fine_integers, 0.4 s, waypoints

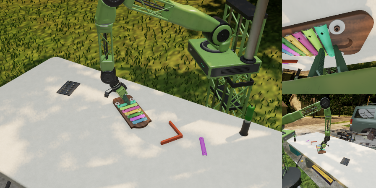R 619 89 22, -45 6 -89, 26 -95 -19, 27. Base. Camera 849 1488 1123, -18 -79 -59, -98 21 1
61893,8913,2180,-29000,-4568,6737,2750,0,0,0

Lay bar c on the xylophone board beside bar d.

61864,8957,4018,-29216,-2648,6620,4049,11,-10,0
